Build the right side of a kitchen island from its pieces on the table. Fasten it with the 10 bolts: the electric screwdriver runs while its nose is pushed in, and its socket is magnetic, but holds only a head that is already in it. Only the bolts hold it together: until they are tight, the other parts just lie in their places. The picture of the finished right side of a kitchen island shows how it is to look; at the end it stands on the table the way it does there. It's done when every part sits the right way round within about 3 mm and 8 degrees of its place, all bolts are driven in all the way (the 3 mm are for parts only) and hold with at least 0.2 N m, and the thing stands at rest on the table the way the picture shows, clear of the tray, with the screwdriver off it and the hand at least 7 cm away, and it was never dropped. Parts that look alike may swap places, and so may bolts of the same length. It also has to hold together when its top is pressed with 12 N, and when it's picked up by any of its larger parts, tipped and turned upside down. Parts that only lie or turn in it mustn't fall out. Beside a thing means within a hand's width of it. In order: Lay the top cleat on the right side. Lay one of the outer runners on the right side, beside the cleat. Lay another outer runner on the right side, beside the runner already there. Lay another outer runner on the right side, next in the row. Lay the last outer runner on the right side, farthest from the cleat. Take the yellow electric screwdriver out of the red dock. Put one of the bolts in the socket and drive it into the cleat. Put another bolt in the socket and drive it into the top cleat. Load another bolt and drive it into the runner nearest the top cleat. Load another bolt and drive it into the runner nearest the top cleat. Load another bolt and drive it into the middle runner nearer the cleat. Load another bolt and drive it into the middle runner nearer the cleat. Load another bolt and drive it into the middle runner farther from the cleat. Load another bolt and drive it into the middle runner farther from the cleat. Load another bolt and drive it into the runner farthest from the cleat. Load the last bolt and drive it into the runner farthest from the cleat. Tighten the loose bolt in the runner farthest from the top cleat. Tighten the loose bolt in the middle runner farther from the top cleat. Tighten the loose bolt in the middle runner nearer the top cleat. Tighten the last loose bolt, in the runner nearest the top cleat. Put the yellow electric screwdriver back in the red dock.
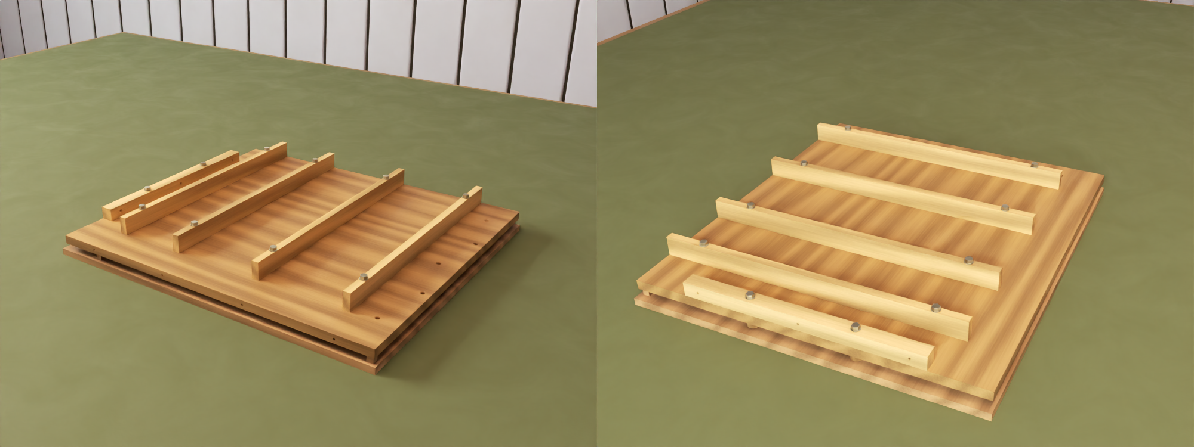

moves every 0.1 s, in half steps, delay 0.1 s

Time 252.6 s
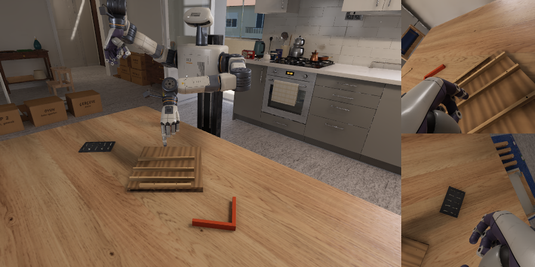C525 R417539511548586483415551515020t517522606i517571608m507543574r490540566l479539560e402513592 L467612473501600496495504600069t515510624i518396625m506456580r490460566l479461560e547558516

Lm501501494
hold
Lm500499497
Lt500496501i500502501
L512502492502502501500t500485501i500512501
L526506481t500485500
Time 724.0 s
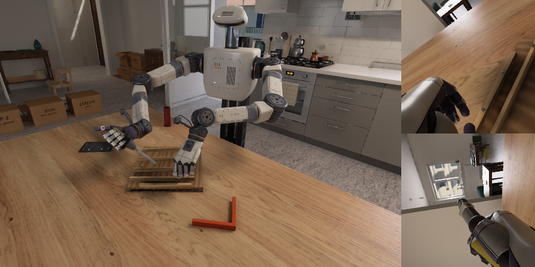C525 R427588435515441421429549449000t568594579i522546586m505543583r489540579l471546576e427577557 L490624423499600500551501586003t517466607i518440608m507457574r490460566l478461559e580578479

R493548486519528454500 L553480467
R493546486518528456500 L544484472e530486492
R494538489515524463500 L535488477
R496528489513518471500 L525492483
R496516494508510482500 L518494489
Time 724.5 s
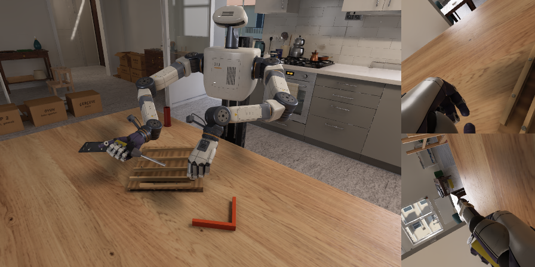C525 R425600431479453414443577472000t568594579i522546586m505543582r489541579l471546576e433580552 L501620416499600500551500586003t517466607i518440608m507457574r490460566l478461559e587576478

R499506497504504491500
R498500499
hold
R500496500501500498500
hold
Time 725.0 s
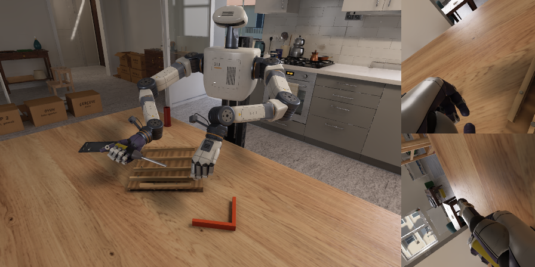C525 R424602431474457414446581476000t568594579i522546586m505543582r489541579l471546576e434579551 L503620415499600500551500586003t517466607i518440608m507457574r490460566l478461559e588576477

hold
hold
B499499498
B497492487
B493481470
B490471454
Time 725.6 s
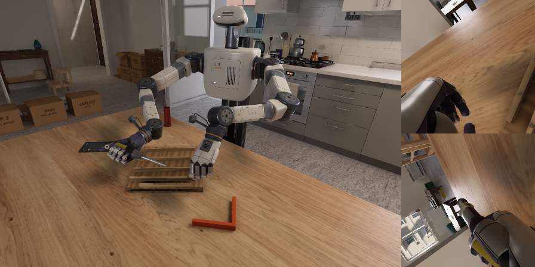C525 R420602434472457414446581477000t568594579i522546586m505543582r489541579l471546576e430579558 L498620417499600500552500585003t517466607i518440608m507457574r490460566l478461559e581576479

B489466446
B491469450
R505498498 B494478464
B498489482
B499491485
